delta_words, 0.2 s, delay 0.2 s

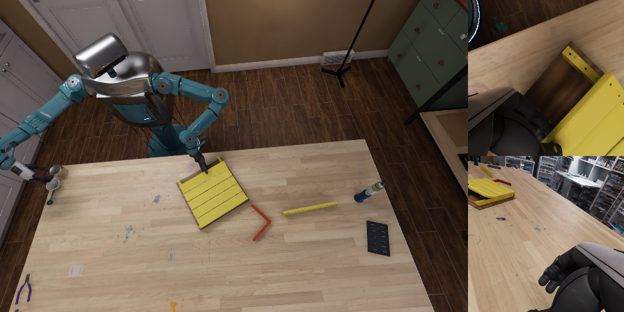R -996 953 414, 26 92 30, 61 9 -79, 36, tips 15 22 124, 21 72 125, 5 72 126. L -219 1098 463, 41 36 -84, 16 -93 -32, 5, tips 15 -35 125, 21 -56 125, 4 -55 125. Base. Camera 1157, -5 89 45, 100 6 0

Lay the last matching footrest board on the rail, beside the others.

R right 0 open 1t500500500i500500500m500500500 L left 2 down 11 away 1 tipaway 0 close 5t501481493i500509497m500510495 B500500500
